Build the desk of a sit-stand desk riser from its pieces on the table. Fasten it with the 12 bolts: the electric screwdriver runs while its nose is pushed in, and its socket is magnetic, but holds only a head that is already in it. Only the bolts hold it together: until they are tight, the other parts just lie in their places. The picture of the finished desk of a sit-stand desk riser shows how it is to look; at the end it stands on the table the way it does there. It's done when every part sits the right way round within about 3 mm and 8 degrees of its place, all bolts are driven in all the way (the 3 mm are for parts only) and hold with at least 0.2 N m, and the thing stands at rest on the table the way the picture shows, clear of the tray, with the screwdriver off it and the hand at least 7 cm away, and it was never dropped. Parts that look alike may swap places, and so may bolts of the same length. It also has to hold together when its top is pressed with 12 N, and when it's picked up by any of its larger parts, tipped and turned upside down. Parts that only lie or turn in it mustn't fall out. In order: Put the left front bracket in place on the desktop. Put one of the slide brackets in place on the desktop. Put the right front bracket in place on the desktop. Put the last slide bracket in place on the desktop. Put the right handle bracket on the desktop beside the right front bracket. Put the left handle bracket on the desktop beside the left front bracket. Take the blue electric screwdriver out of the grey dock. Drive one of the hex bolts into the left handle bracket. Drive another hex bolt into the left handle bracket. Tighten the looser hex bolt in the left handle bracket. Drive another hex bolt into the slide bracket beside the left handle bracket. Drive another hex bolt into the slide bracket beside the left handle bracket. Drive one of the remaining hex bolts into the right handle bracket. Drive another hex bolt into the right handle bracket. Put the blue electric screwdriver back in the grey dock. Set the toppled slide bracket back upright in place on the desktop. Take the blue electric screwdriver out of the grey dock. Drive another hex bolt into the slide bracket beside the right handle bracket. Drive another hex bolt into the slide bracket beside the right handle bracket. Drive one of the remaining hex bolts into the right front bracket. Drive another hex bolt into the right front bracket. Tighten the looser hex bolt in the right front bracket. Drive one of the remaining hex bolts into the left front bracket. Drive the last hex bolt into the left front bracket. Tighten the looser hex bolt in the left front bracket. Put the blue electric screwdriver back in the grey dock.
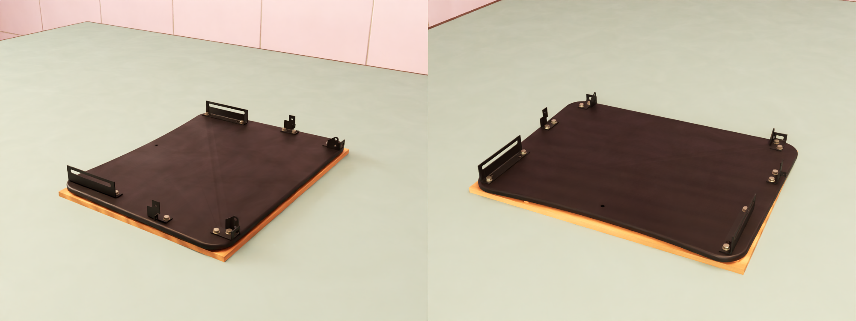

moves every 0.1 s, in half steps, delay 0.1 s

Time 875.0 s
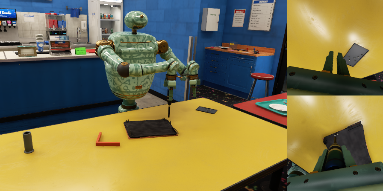C518 R550619610502600500501500400036e475571599 L600629663513599496530500595011e593600735

hold
hold
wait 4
B499495497
B497485492
L494496500500500500500 B495474487
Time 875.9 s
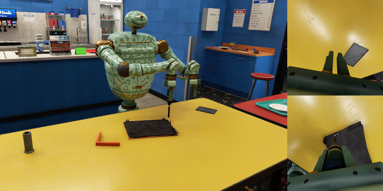C518 R549619609502600500501500400036e474571599 L600629663513599496531500595011e592600734

B493465483
B491457479
B490451476
L498498501 B490448474
B490448474
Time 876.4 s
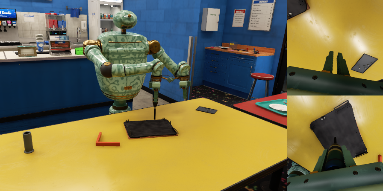C518 R522619597502600500494500400036e447571592 L576629647512599495537500593011e574600719

B490450475
B491456478
B492463481
B494472486
B497483492
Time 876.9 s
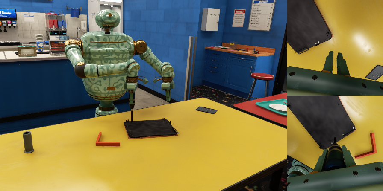C518 R487619585503600500485500401036e413571587 L546628630512599494545500589011e551600702

hold
hold
hold
hold
hold
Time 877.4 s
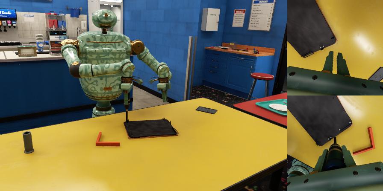C518 R482619584502600500484500401036e407571586 L542629628512599494546500589011e547600699

hold
hold
hold
hold
hold
hold
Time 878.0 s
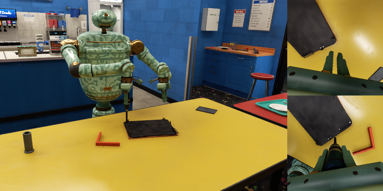C518 R482619584502600500484500401036e407571586 L541629628512599494546500589011e547600699

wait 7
R491496496
R478494489500502500500
R456490477500504500500
R433488466500506500500
R416486458500506500500
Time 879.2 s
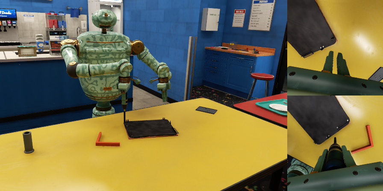C518 R477619581502600500482500402036e402570584 L541629628512599494546500589011e547600699

R411484454500506500500
R410482452501508502500
R411482454501508502500e421494490
R410482452501508502500
R408482452501508502500
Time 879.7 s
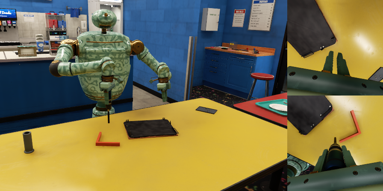C518 R454615568503600499476500403036e380569579 L541629628512599493546500589011e547600699

R408480452500508500500
R408480452500506500500
R408482450501506502500
R410482450501508502500
R412482449498508501500e442494516
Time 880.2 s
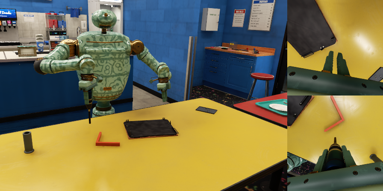C518 R429611555502600500469500405036e359565580 L541628628512599493546500589011e547600699

R412482449498508501500
R412482449500508500500
R410484452500508500500
R410486452498508501500
R410484452499508502500
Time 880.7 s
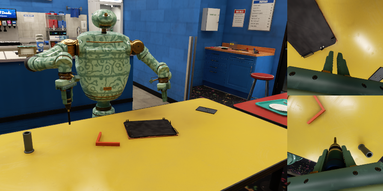C518 R404606540503600499462500407036e344562584 L541628627512599494546500589011e547600699

R410484452501508502500
R410486452500506500500
R410486452498506501500
R411482454498508501500
R415482454498508501500
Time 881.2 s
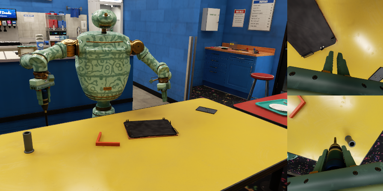C518 R380603526502600499456500410036e337560587 L541628627512599494546500589011e547600699

R422486457498508501500
R440490469
R459490480499502502500
R479490491499502502500
hold
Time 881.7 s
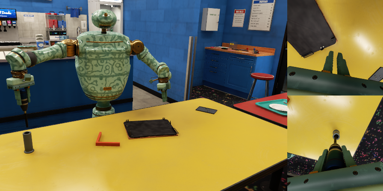C518 R361601516502600499451500413036e338557586 L541628627512599494546500589011e547600699

hold
hold
hold
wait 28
R500498500
R500502500
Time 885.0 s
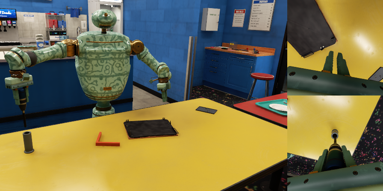C518 R360600516502600498451499413036e338557586 L541628627512599494546500589011e547600699

R501508502
R502522501
R504536501
R504552501
R502562499499500498500
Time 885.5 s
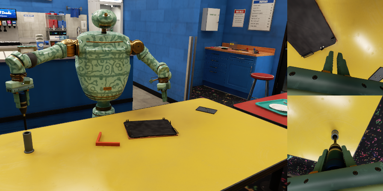C518 R361606516502600499451500413036e339560586 L541628628512599494546500589011e547600699

R500566500
R501564502
R501554504
R501544504
R499530502
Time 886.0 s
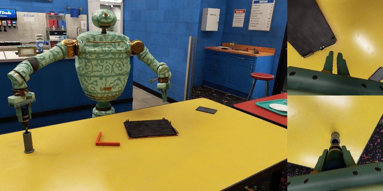C518 R361623516503600499451500413036e340567587 L541628627512599494546500589011e547600699

R501516502
R501506502
hold
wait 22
R500498500
R498502501
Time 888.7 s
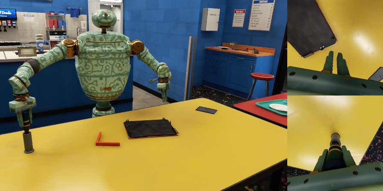C518 R361629516503600498451500413036e341569588 L541628627512599494546500589011e547600699

R498506501
R498508501
R500508500
R501508502
R501506502
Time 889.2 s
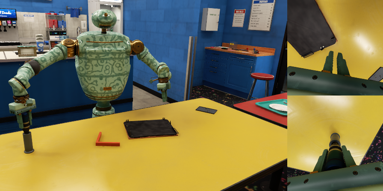C518 R361631516503600498451500413036e341570588 L541628627512599494546500589011e547600699

R501504502
R500502500
R498500501
hold
hold
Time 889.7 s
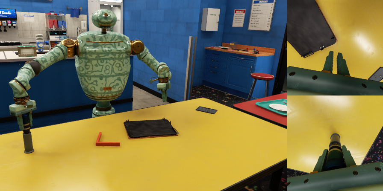C518 R361633516503600498451500413036e342571588 L541628628512599494546500589011e547600699

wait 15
R498500501501500502539
hold
R500500500
hold
hold
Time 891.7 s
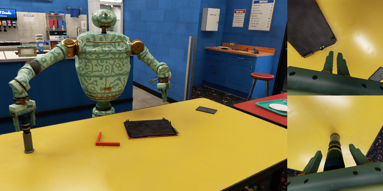C518 R361633516502600499451500413075e342571588 L541628627512599494547500589011e547600699

hold
R501496502
R501474502
R499446502
R499426502
